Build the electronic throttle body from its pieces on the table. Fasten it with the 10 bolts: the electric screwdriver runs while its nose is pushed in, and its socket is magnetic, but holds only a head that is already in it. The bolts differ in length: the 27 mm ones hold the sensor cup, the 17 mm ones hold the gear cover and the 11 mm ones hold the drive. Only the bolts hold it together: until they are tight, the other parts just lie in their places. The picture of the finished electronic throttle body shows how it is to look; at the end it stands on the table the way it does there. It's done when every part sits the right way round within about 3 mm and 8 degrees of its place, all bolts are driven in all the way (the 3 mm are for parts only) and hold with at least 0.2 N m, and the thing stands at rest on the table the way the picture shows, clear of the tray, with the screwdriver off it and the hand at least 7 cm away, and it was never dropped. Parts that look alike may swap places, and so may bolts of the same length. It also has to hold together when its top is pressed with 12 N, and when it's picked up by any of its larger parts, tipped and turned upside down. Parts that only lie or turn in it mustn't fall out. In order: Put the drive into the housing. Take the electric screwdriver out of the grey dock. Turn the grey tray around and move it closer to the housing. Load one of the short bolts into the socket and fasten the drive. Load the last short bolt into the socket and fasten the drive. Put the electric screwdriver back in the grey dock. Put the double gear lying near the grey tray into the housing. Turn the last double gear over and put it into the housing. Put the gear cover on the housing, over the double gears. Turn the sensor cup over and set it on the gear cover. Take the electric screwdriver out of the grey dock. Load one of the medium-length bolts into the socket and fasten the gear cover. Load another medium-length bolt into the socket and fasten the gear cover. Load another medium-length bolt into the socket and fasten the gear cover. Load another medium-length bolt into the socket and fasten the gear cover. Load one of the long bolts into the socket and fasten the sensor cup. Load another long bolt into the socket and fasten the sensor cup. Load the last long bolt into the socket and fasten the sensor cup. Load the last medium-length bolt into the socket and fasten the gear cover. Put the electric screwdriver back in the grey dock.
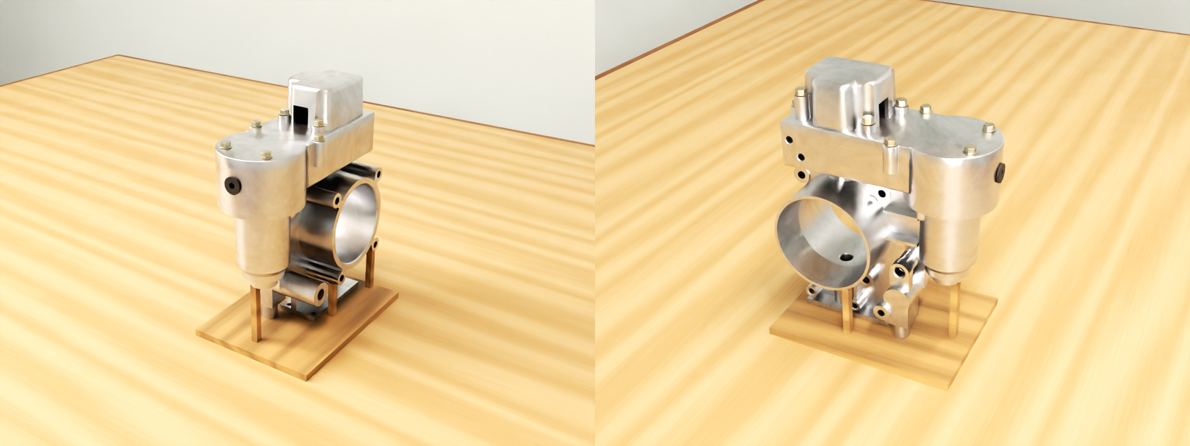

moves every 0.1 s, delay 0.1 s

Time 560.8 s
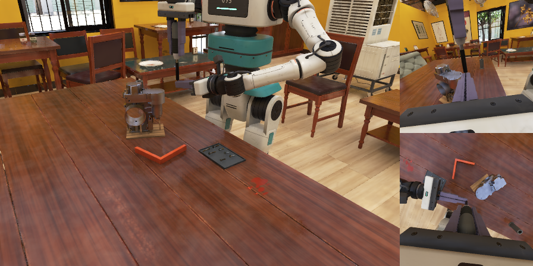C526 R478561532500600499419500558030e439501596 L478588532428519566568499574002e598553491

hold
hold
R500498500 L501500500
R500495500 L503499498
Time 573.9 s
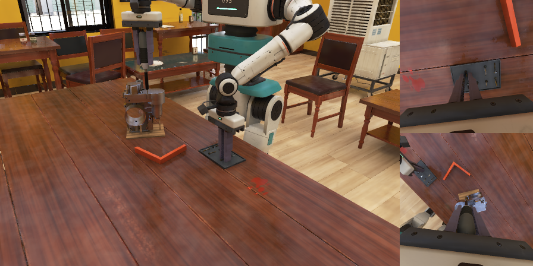C526 R450568525501600499402501522030e435508599 L521638476503600502442500582012e579528484

hold
R499499500
R499501500
R500502500
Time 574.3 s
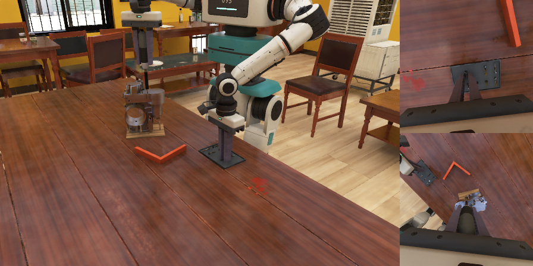C526 R450568525501600499402501522030e435508599 L521638476503600502442500582012e579527484

R500502500
R500501500
hold
hold
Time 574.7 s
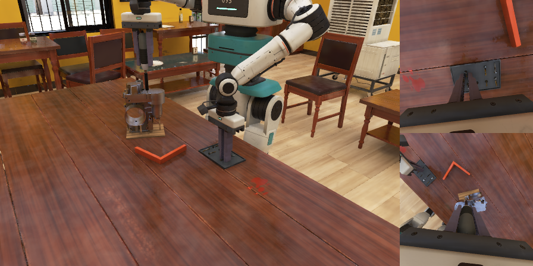C526 R450569525501600499402501522030e435508599 L521638476503600502442500582012e579527484

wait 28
R500500500 L500502500500500500488
R500503500
R500506500
R501506500
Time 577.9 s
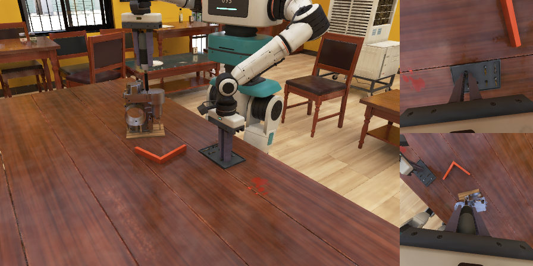C526 R450570525501600499402501522030e435508599 L521638476503600502442500582012e579527484

R501504499
R501506499
R500507500
R500507500 L500502501500500500500
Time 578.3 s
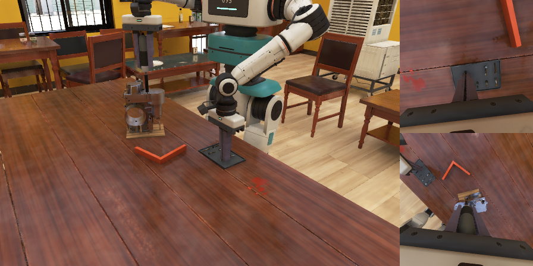C526 R450571525500600499402500522030e435509599 L521638476503600502442500582003e579527484

R500507500
R500507500 L500501501
L499499501
L499495502501501501500
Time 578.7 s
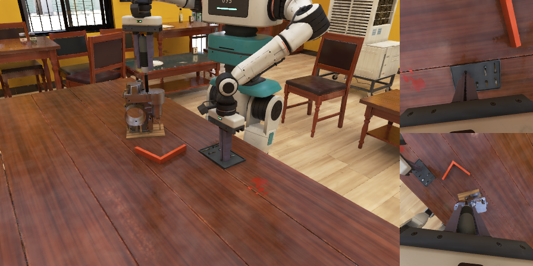C526 R450572525500600499402501522030e435509599 L520638476503600502442500582003e579527484

R500506499 L497488504502503503500
L493482510504506506500
R501506500 L487478517507511510500
L481477524510517514500
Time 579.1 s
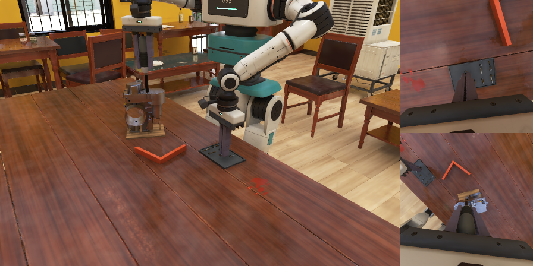C526 R450572525500600499402501522030e435510599 L519633479498600505446495584003e583525483

R500506500 L477476530512520518500
L475476534512521522500
R500507500 L474476536510521524500
L473476534508520525500
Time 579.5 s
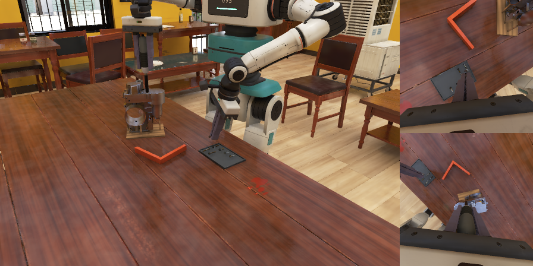C526 R450572525500600499402501522030e435510599 L510622491476594524477470593003e593526484

R500507500 L472475532507519526500
L473475532506518527500
R500507500 L475475532505517528500
L474475532503516529500
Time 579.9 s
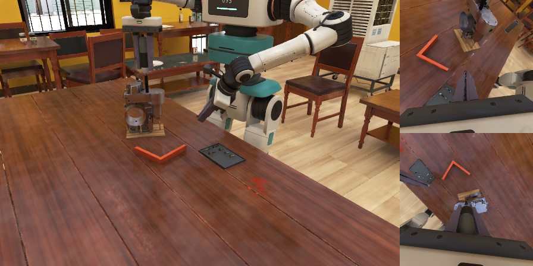C526 R450573525500600499402501522030e435510599 L498611506453576544519460589003e599533485

R500507501 L473475530502514530500
L474475529501512531500
R501507500 L476475528500510531500
R501507500 L478475528500508530500e497529509
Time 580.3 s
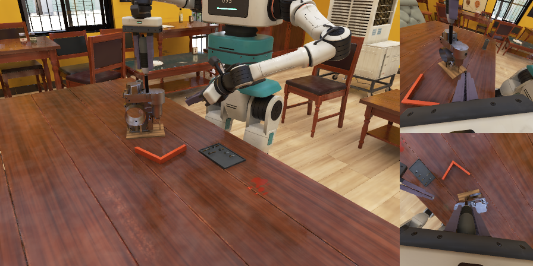C526 R450573525500600499402501522030e435510600 L487600520435548559553473580003e601544488

R500507501 L480478524500506526500
R500507501 L485484517499504518500
L491491510499502511500
L496496505500501505500
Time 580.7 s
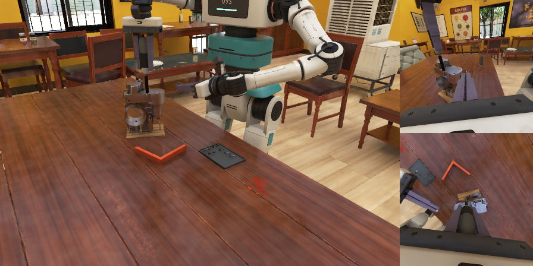C526 R450573525500600498402501522030e435510600 L479591531428523566567496574003e599556492

R500507500
hold
L500501500500500500500
hold
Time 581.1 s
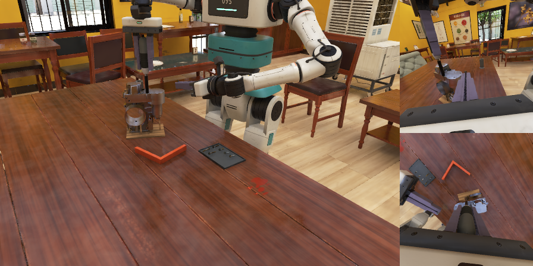C526 R450573525500600499402501522030e435510599 L478589532428519566567499574003e599557493

hold
R501507501
hold
hold
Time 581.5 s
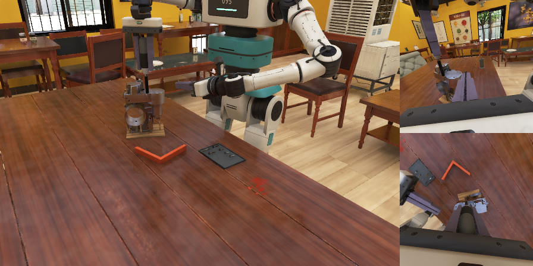C526 R450573525500600499402500522030e435510600 L478590532427519566567499574003e599557493

R500507500
hold
R501508500
hold
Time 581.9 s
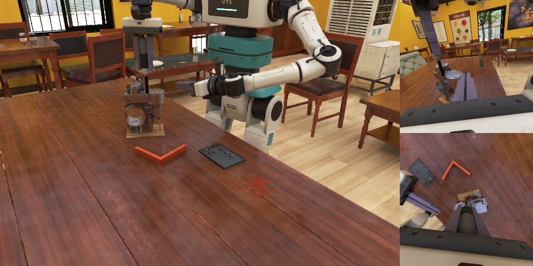C526 R450573525500600499402500522030e435510599 L478590532428519566567499574003e599557493

hold
R500508500
hold
hold
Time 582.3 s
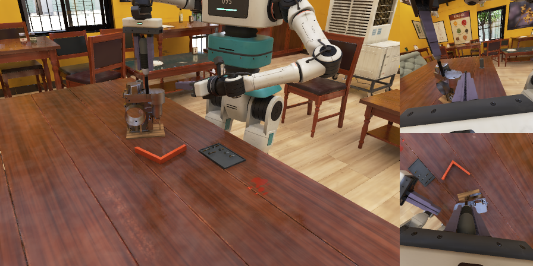C526 R450574525500600499402500522030e435511599 L478590532427519566567499574003e599557493

hold
hold
hold
hold
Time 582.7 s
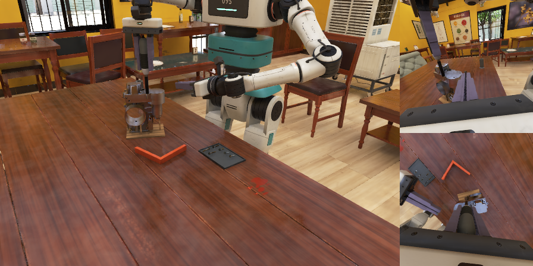C526 R450574525500600499402500522030e435511599 L478590532427519566567499574003e599557493

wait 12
R500507500
R500504500
R501498500
R502489500
R504480501
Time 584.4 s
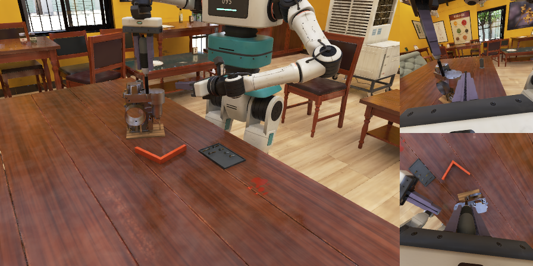C526 R450573525500600499402500522030e435510599 L478590532428519566567499574003e599557493

R510471502500497500500
R515472503500493500500
R525477506500488500500
R534481509500485500500
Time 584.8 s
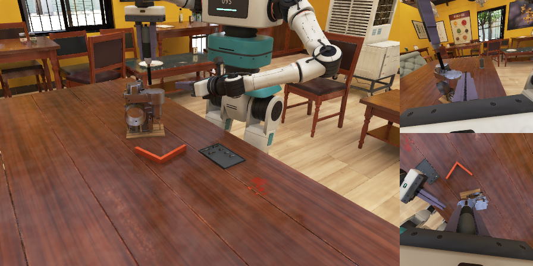C526 R454563526500600499401501517030e436505599 L478590532428519566567499574003e599557493

R540486510500483500500
R541490509501482500500
R535496508501484500500
R526499506500488499500
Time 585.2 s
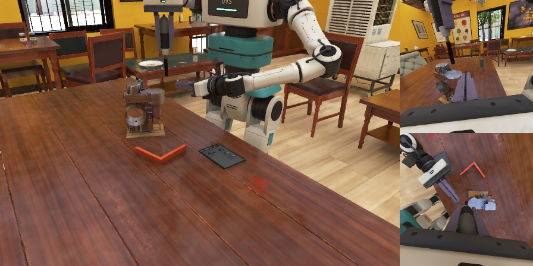C526 R471556530500600499400500491030e439502597 L478590532428519566567499574003e599557493

R515501504500493499500
R507503502
hold
hold
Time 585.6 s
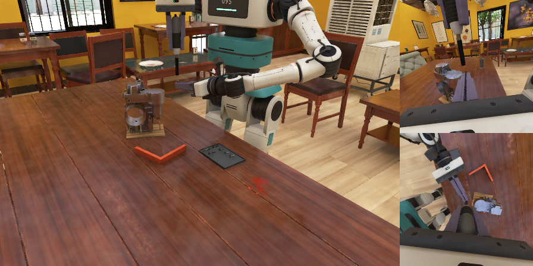C526 R478557531501600499402500479030e440502595 L478590532428519566567499574003e599557493

R500500500
hold
hold
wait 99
R500501501500492500500
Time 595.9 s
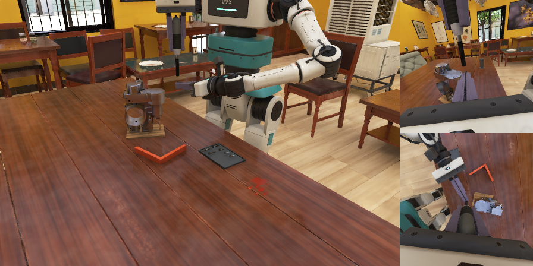C526 R478557531501600499402501479030e440502595 L478590532428519566567499574003e599557493

R500506501500472500500
R500510501500454500500
R500509501500447500500
R500506501500452500500
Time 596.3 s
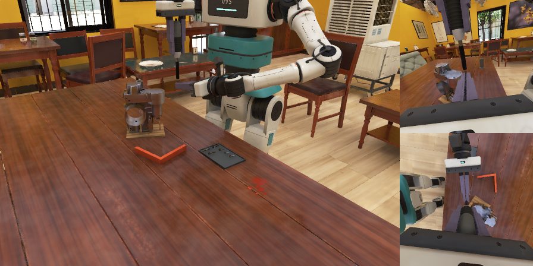C526 R478561532501600500424501435030e439505595 L478590532428519566567499574003e599557493

R500503500500473500500
R501503500500499500500
R501502500500527500500 L500499500
R500501500500547500500
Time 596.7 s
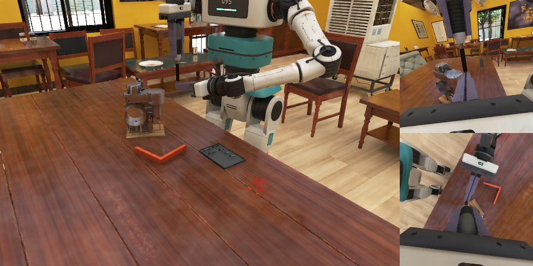C526 R478562532501600500442501419030e439507595 L478590532428520566567499574003e599557493

R500501501500554500500
R500501501499554500500
R500501500500554500500e500491503
R500501500500555500500
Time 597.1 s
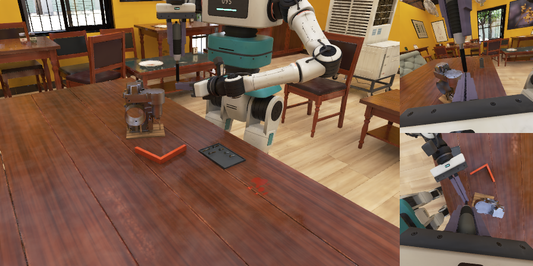C526 R478562532500600499401500486030e439505596 L478590532428520566567499574002e599557493

R501501500500555500500
R500502501500547500500
R500501501500526500500
R500500501500508500500
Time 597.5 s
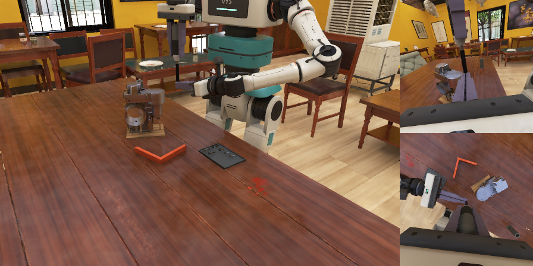C526 R478563532500600499417500556030e439502596 L478590532428520566567499574002e599557493

hold
hold
hold
hold
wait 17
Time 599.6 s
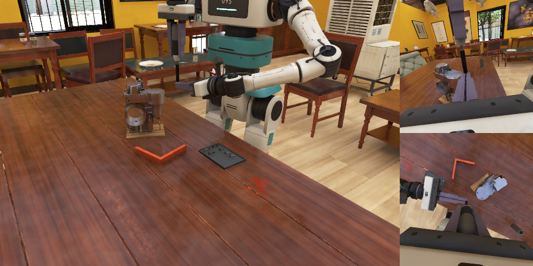C526 R478563532500600499419501558030e439502597 L478590532428519566567499574002e599557493

L500500499500500500515
hold
hold
L500500500
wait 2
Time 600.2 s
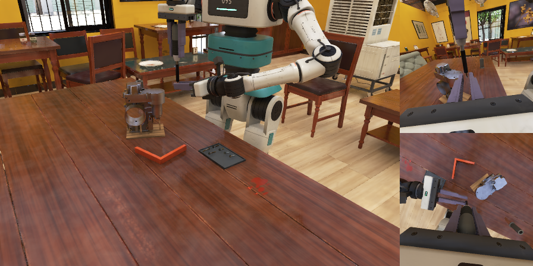C526 R478563532500600499419500558030e439502597 L478590532428519566567499574017e599557493

L501500500
R500496500 L503499498
R499494500500499500500 L507499495500500499500
R494493501500496500500 L512501489500500495500
R488495504499492500500 L516505485501499490503
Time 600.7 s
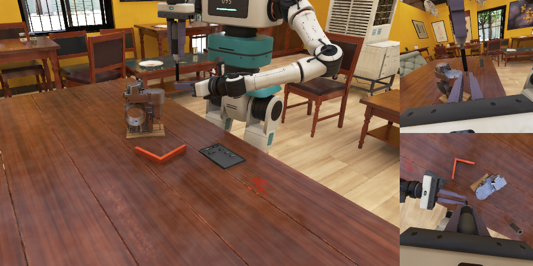C526 R478562532500600499418500558030e439501596 L479589531428520566567499574017e600556493

R480500508499487500500 L520513483501498483500
R474505511500482500500 L522520483501497476500
R471509512501482500500 L522523482501495472500
R473512512501484500500 L522524481500493470496
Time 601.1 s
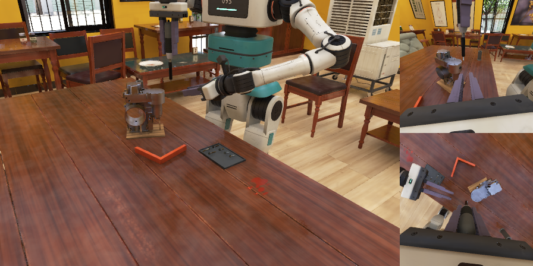C526 R470562535500600498409501541030e435503602 L488595523433537564563482576018e604548490

R481509509500488500500 L523525480499491469500
R488505506500492500500 L524526480498490470500
R494502503 L525526479497489471500
R499500501500499501500 L524526478496487471500
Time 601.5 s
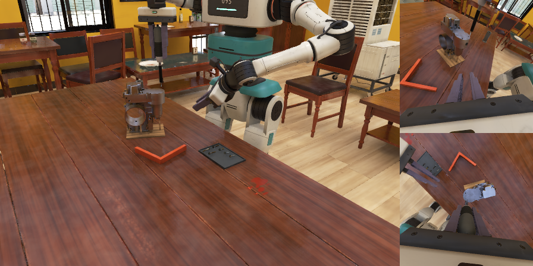C526 R461566539501600499403501523030e430507609 L498606515448565556538459583015e603537486

L524525477495485471500
R500499500500500500500 L525524476494484472500e483483495
R500499500 L524523476492484474500
L523523476490483475500
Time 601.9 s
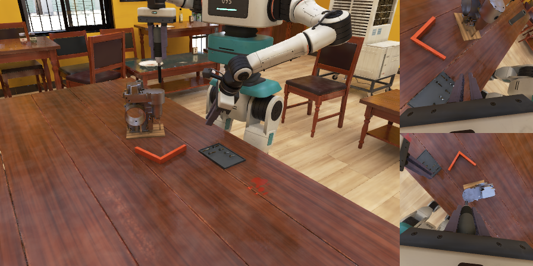C526 R461566540500600499402500522030e430507609 L508617504471586541500457590014e597530484

L523523478489482476503
L523521479488482477500
L521517481488483480500
L517513483488485484500
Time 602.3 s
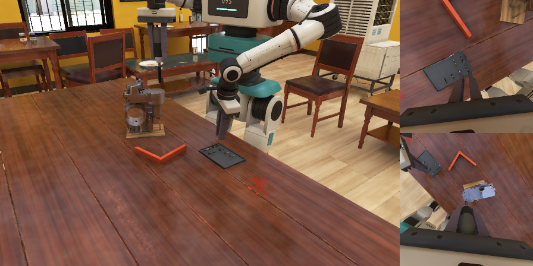C526 R461566540500600499402500522030e430507609 L518627494497598521464479591014e587526483

L513509487491490489495
L508506492495494493500
L504503497
L501501500499500499505e497497500
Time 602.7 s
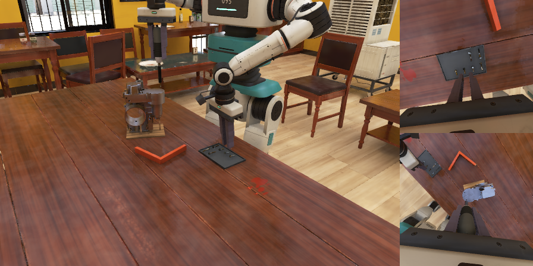C526 R461566540500600499402500522030e430507609 L524631488512599509447499585017e580526484

hold
hold
hold
hold
